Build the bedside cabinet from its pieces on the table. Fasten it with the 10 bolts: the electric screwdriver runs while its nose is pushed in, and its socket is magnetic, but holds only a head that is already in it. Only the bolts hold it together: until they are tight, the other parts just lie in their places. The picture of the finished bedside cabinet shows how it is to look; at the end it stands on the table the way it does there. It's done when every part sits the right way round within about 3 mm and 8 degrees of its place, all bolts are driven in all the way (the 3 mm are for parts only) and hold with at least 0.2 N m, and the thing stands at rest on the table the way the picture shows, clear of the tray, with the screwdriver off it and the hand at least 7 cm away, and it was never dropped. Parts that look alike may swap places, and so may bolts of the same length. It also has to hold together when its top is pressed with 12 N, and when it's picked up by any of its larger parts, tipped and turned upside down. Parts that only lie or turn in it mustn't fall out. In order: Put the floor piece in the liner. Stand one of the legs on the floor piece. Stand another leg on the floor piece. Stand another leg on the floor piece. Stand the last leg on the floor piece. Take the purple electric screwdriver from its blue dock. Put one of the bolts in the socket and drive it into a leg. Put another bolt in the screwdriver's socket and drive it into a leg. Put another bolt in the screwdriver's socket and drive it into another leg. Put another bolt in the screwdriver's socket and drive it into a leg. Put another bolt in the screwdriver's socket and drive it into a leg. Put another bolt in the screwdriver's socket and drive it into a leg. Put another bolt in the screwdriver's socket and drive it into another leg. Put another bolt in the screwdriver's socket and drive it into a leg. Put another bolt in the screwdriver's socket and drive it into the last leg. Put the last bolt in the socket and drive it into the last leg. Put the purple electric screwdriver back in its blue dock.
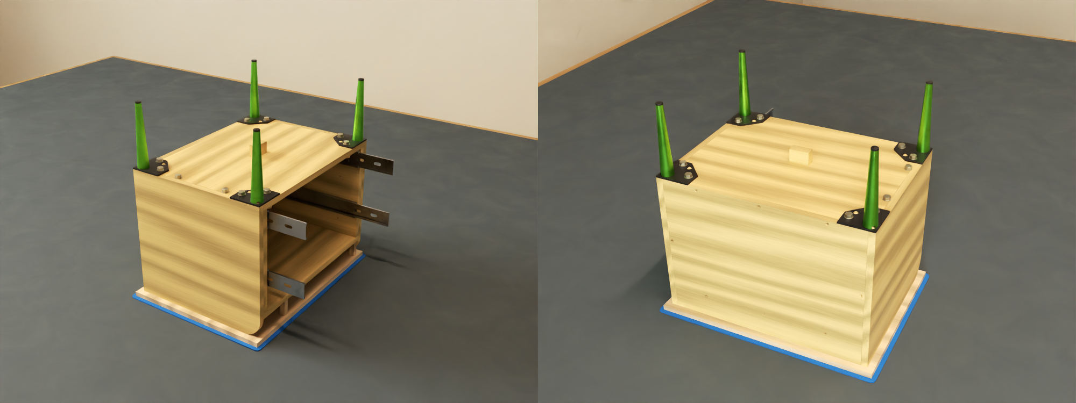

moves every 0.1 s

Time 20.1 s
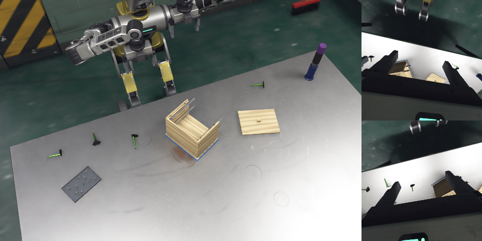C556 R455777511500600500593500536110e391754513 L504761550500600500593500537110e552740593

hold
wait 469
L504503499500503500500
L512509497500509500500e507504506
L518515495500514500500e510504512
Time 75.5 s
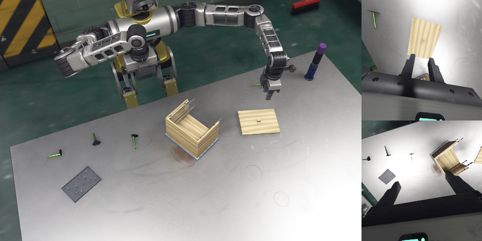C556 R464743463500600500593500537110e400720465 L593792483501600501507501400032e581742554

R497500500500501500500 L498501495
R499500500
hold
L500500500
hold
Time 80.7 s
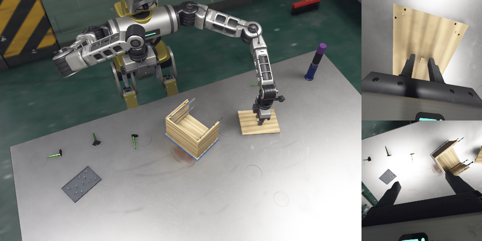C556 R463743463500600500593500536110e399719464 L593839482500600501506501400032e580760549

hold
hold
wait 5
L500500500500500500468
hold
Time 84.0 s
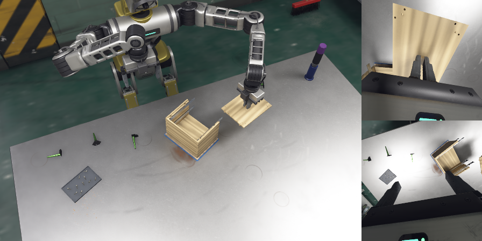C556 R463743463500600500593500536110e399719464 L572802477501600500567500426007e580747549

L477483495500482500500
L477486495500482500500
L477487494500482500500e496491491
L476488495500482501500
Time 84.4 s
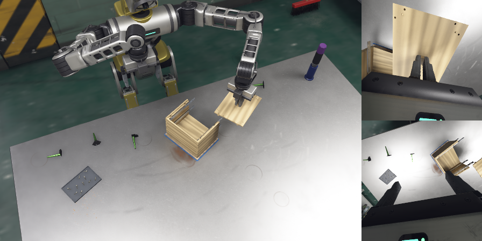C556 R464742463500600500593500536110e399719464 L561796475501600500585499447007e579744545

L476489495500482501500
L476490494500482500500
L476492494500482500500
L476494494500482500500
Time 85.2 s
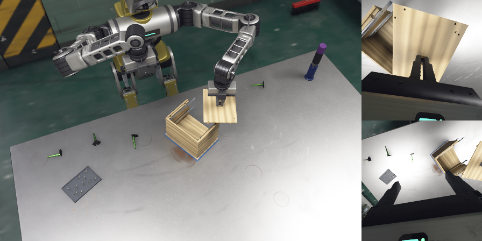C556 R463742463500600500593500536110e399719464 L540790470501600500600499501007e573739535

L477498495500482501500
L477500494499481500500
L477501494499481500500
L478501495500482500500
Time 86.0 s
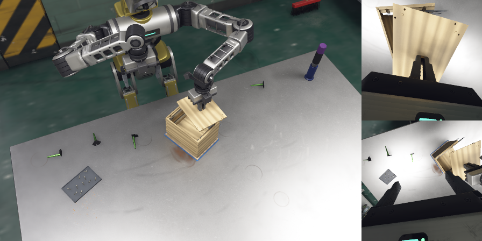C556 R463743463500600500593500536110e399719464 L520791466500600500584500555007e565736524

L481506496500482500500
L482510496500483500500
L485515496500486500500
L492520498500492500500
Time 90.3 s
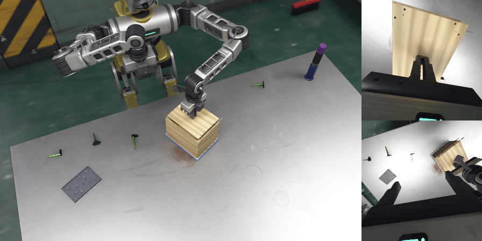C556 R463743463500600500593500536110e399719464 L513803464501600500568500573007e560740518

L499504498
L500503499
L500502500
L500502500
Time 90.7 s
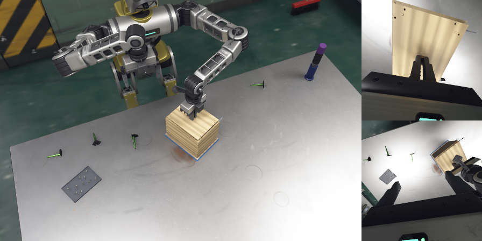C556 R463743463500600500593500536110e399719464 L513804463501600499568500573007e560741518

hold
hold
L500500500
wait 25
L501498501
L501498502501500500500
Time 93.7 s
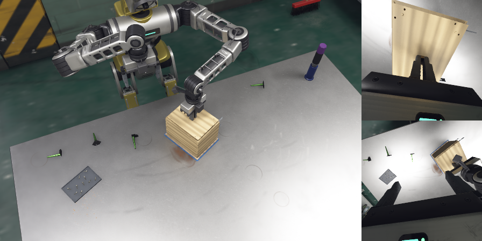C556 R463743463500600500593500536110e399719464 L513804464501600499568500573007e560741518

L500500501
hold
L500502500
L500502500
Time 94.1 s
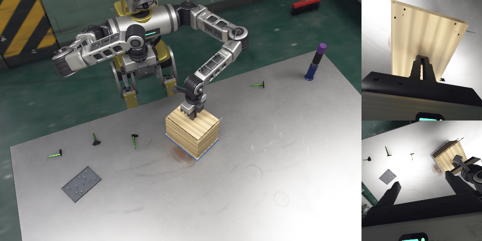C556 R463743463500600500593500536110e399719464 L513805464501600500568500573007e560741518

L500502500
hold
hold
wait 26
L500501500
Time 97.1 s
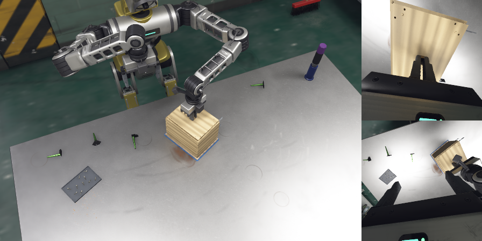C556 R463743463500600500593500536110e399719464 L513805464501600500568500573007e560742518

L500502500
L500503500
L500504500
L500505499
L499506499
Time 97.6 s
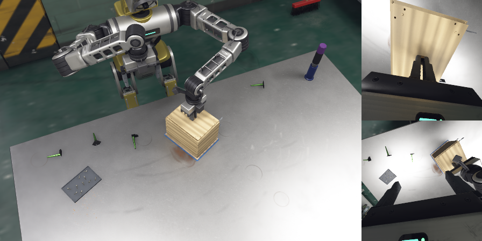C556 R463742463500600500593500536110e399719464 L513805464500600500568500573007e560742518

L499507499
L499508499
L499508499499500500500
hold
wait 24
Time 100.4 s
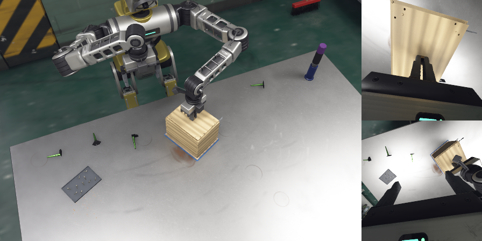C556 R463742463500600500593500536110e399719464 L513805464500600499568500573007e560742518

hold
hold
L500503500
L500498500
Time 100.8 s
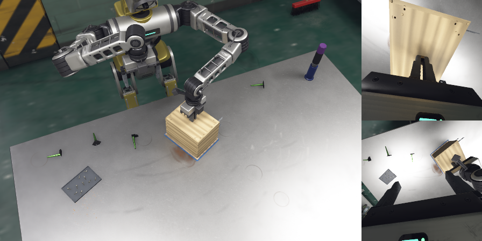C556 R463743463500600500593500536110e399719464 L513807463500600499568500573007e560743518

L500496500
L500495500
L500496500
hold
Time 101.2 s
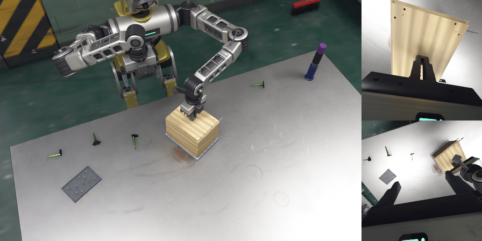C556 R463742463500600500593500536110e399719464 L513806464500600499568500573007e560742518

hold
hold
L500501500
L500502500
L500503500
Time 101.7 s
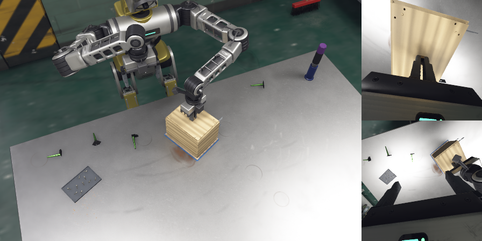C556 R463742463500600500593500536110e399719464 L513806463500600499568500573007e560742518

hold
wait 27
L500501500
L500502500
L500503500
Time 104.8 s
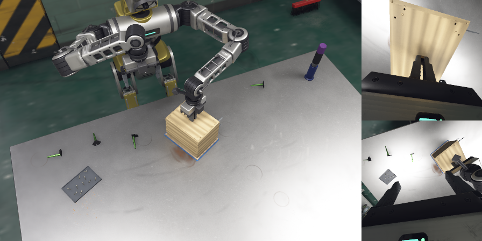C556 R463743463500600500593500536110e399719464 L513807463500600499568500573007e560743518

L500502500500500499500
L500502500
hold
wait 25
L500502500500500500523
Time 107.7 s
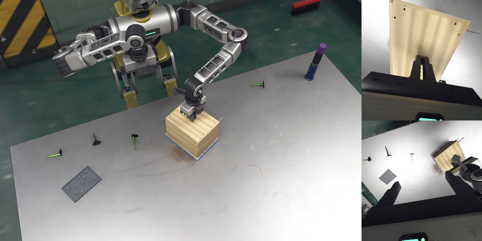C556 R463742463500600500593500536110e399719464 L513807463501600499568500573007e560743517

hold
hold
hold
L500497500
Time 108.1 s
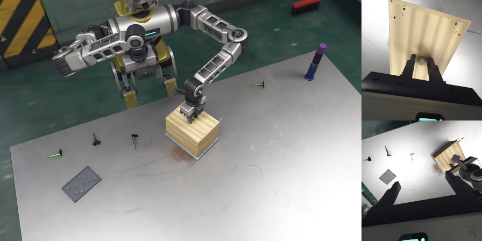C556 R463742463500600500593500536110e399719464 L513808463501600499568500573030e560743517

L500490500
L500483500
L500477500
L500475500
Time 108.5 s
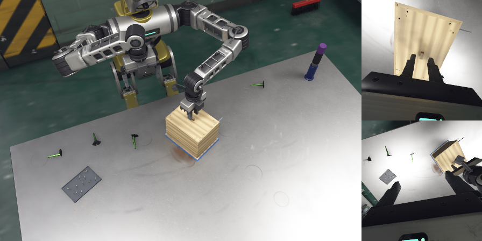C556 R463742463500600500593500536110e399719464 L513801464501600499568500573030e560740518

L500477500e498486501
L500483500
L499490500
L500496500
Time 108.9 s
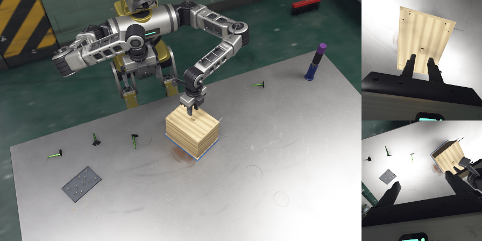C556 R463743463500600500593500536110e399719464 L512793464501600499568500573030e559736519

L500499500
hold
L500500500
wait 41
R495503497502501499500 L504498503
R486507493505504498500e481503501 L512495508
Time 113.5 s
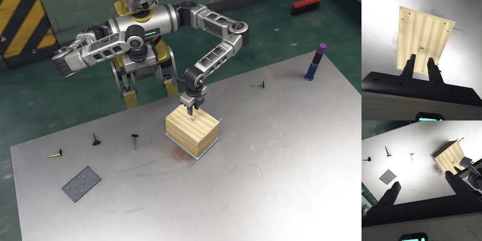C556 R463743462500600501593499536110e397720464 L513792464501600499568500574030e560736519

R477512487509506497500e469502505 L520491514
R471516483512507495500e462504508 L529488521
R467519481513509495500e461510508 L534486524
R465519481514510495500 L535485525
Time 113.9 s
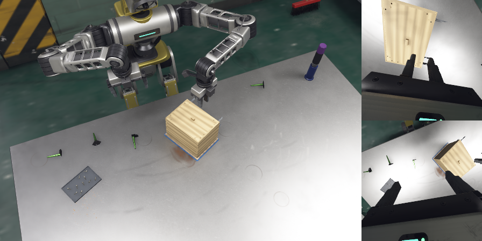C556 R452749456507599515596489526110e382722467 L523788471501600499568500573030e569734530

R465520481514510495460 L536485526
R464521481513511495460 L536486526
R463521483512511495460 L536486526e515498536
R462522484512511495464e474518510 L536485526
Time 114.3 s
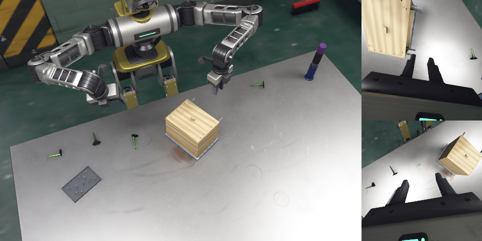C556 R434759447520592535597477504055e369733469 L541781484500600499568500573030e577734546

R461523484512512496500 L536485526
R461524485511513497500 L536485525501500500500
R461524486511513497500 L532487523
R460524486511513497500 L526490519
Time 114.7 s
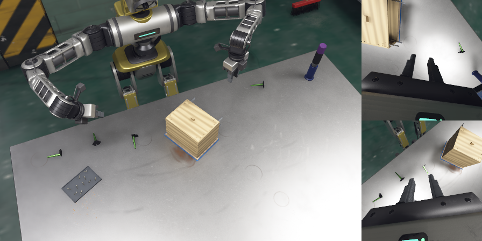C556 R417770441534582545594472481034e359741474 L557774495500600500568500573030e582735561

R460525486510514497500 L518493513
R461526487509514498500 L509496506
R461526489509514498500 L504499502
R461527490509515499500
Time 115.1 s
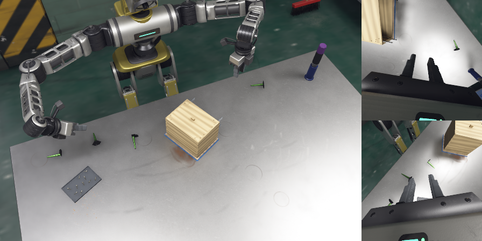C556 R399781436548573548586473457034e354746478 L562772499500600500568500573030e582736566

R461527492508516500500
R462527494507516500500e494505505
R462527495507516501500
R463527496506516502500
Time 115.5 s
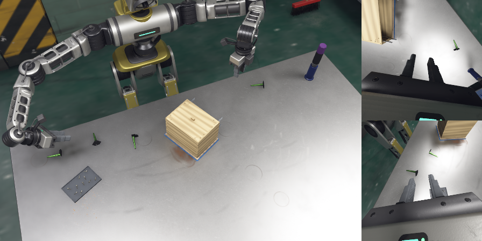C556 R381793433560567543572479434034e352750480 L562772499501600500568500574030e582735566

R464528498505516502500
R464527499505516503500
R465526501505516504500
R468526503504516505500
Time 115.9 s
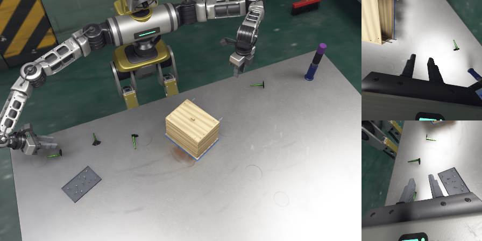C556 R367804432566567535556487418034e351754481 L562773499501600500568500574030e582735566

R469526505503516506500
R470525507503516507500
R473525508503516508500
R474525509502515508500
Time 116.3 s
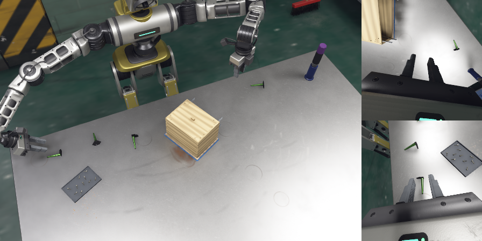C556 R352816436566572520532497405034e347756486 L562772499501600500568500574030e582735566

R479526508501512506500
R486527505501508504500
R493522502501504503500 L500500500
R498512500
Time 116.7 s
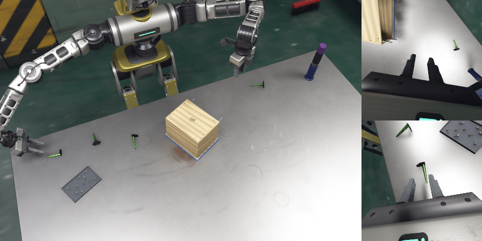C556 R346827438563576513519501402034e346759488 L562772499501600500568500574030e582735566

R500504500
R500501500
hold
hold
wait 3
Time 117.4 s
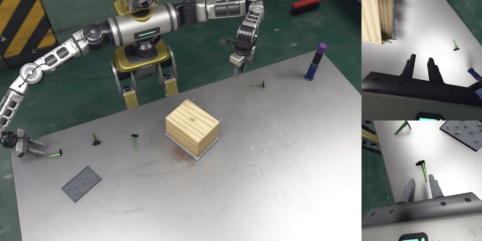C556 R346828438563577513519501402034e347760487 L562772499501600500568500574030e582735566

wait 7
R501501500
R504507499
R509514499
R512518498
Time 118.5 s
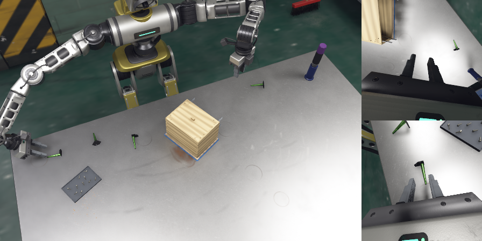C556 R348833438563577513519501402034e347761487 L562772499501600500568500574030e582735566

R513518498
R511516499
R508512501
R506509501
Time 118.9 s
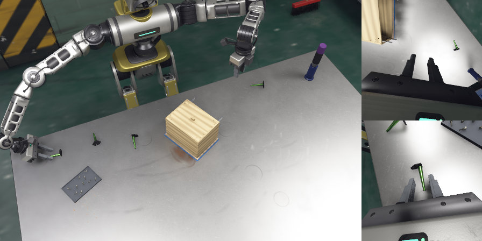C556 R353839438563577513519501402034e348763486 L562772499501600500568500574030e582735566

R506509501
R504506501
R501502500
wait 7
R500500500500499500466
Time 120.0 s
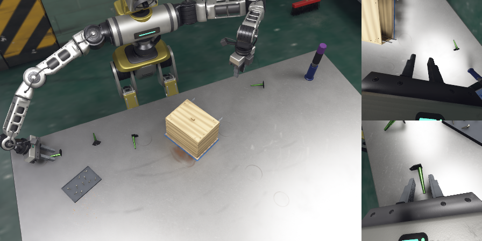C556 R354841438563577513519501402034e348764486 L562772499501600500568500574030e582735566

hold
hold
hold
hold
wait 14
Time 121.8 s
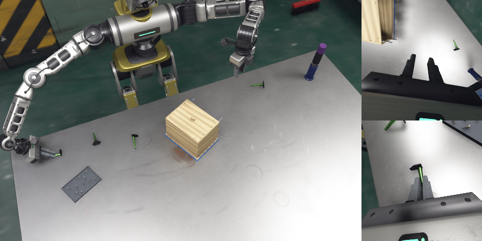C556 R354841438563577513520501402007e349764486 L562772499501600500568500574030e582735566

R500493500 L500499500
R500482500 L500497500
R506474501500498501500 L500497500
R515471503500494502500
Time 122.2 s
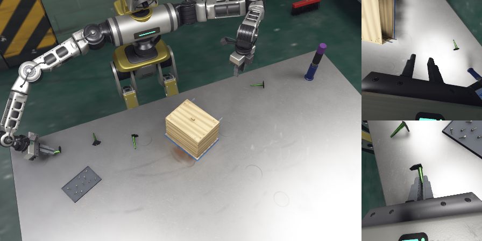C556 R356833438561578515522501403007e345759489 L562772499501600500568500574030e582735566

R524470505501489503500 L500500500
R531470508502485504500
R536471509502483505500
R537472509501483505500
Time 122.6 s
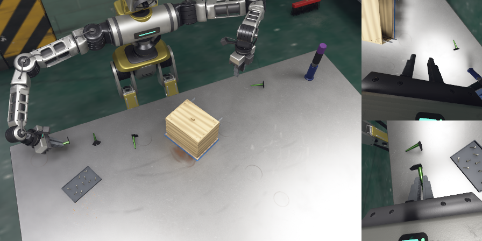C556 R370820441550581529544505410007e342753493 L562772499501600500568500574030e582735565

R537473508500483505500
R538475507500483505500
R539477508499483505500
R539479508498483505500
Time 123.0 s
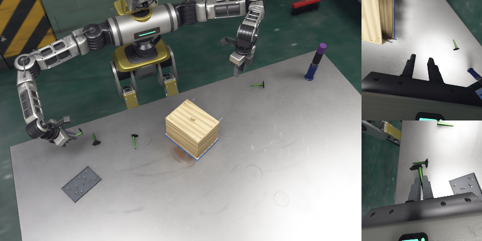C556 R387809445534586539565508425007e344752491 L562772499501600500568500574030e582735565

R540481508496484504500
R542482508495484504500e513495483
R542484507495484505500 Le500500500
R542485506494484504500e519495477
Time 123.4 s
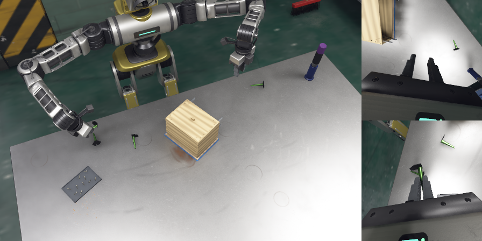C556 R406802448517591539581509443007e349751483 L562772499501600500568499574030e582735566

R543486506493484504500
R543486506493485503500
R543489506492485503500
R544490504491485503500e530491477
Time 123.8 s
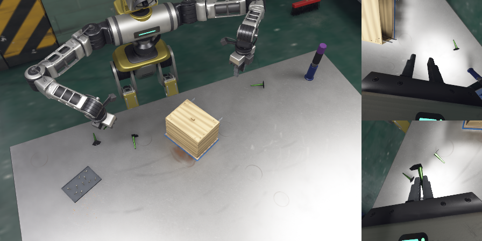C556 R425796450503595530592508463007e360749473 L562772499501600500568499574030e582734566

R544491505490486502500 Le500502499
R544492505490486501500e533492481 L500500500
R543493504490486501500
R543492504489486501500
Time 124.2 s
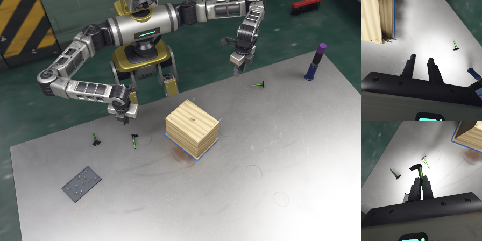C556 R445792452496599514598507483007e375745463 L562771499501600500568499574030e582736565

R543494504488486500500
R544495504488487499500
R543496504488487498500
R543497503488487498500
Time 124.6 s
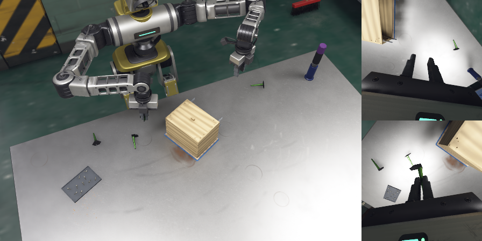C556 R464790453496600495600504503007e392742458 L562771499501600500568500574030e582735565

R542497503488487498500e536491497
R542497504488487497500
R542498503488488496500
R542498503488488496500
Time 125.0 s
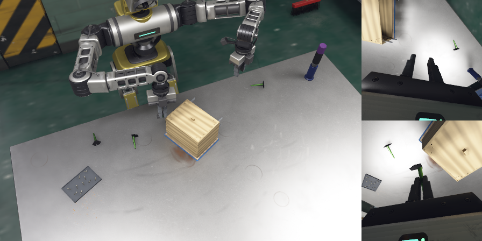C556 R483789454503597476598502521007e408738458 L562771499501600500568500574030e582736565

R542499503488488496500
R542499503487488495500
R540499503487488494500
R539500503488488493500
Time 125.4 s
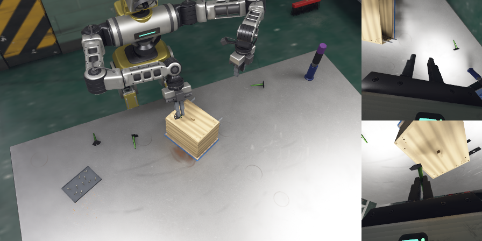C556 R502788456516590459592501539007e422737459 L562771499501600500568500574030e582736565

R538500503488488493500
R537500503488488493500
R537500503489489492500
R536501504489489492500
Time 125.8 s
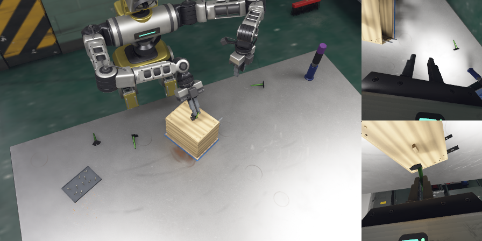C556 R519789457533579448584500554007e431738462 L562771499501600500568500574030e582736565

R535502504489489491500
R534502504489488491500
R532504504490489491500
R530507504491490492500
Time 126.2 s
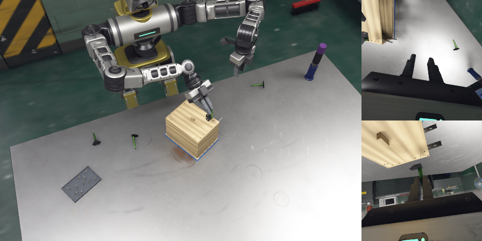C556 R534790459552565444573500568007e438741464 L562771499501600500568500574030e582736565

R523512503493492494500
R512518502496495496500
R504518501
R501511500
